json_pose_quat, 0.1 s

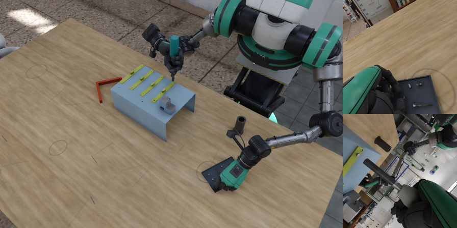R 500 -219 258, 82 56 -10, -57 81 -16, 0, tips 16 50 120, 24 46 124, 5 37 119, -10 39 73, -22 38 71. L 664 129 11, -2 -23 -97, -100 9 0, 2, tips 17 -35 106, 18 -60 108, 6 -44 74, -10 -40 66, -21 -39 60. Base. Camera 1146 260 1013, -50 -38 -78, -60 80 -1
{"right": {"position": [0.500, -0.219, 0.258], "rotation": [0.654, -0.274, 0.690, 0.146], "gripper": 0.000, "thumb": [0.016, 0.050, 0.120], "index": [0.024, 0.046, 0.124], "middle": [0.005, 0.037, 0.119], "ring": [-0.010, 0.039, 0.073], "little": [-0.022, 0.038, 0.071]}, "left": {"position": [0.664, 0.129, 0.011], "rotation": [0.084, 0.672, -0.732, 0.076], "gripper": 0.002, "thumb": [0.017, -0.035, 0.106], "index": [0.018, -0.060, 0.108], "middle": [0.006, -0.044, 0.074], "ring": [-0.010, -0.040, 0.066], "little": [-0.021, -0.039, 0.060]}, "base": [0.000, 0.000, 0.000]}

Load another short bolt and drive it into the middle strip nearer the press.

{"right": {"rotation": [0.652, -0.275, 0.692, 0.146], "thumb": [0.030, 0.077, 0.103], "index": [0.014, 0.021, 0.109], "middle": [0.004, 0.032, 0.114], "ring": [-0.010, 0.040, 0.066], "little": [-0.021, 0.039, 0.060]}, "left": {"position": [0.664, 0.129, 0.002], "rotation": [0.084, 0.672, -0.732, 0.078], "thumb": [0.018, -0.035, 0.106], "index": [0.018, -0.059, 0.108], "ring": [-0.010, -0.040, 0.065]}}
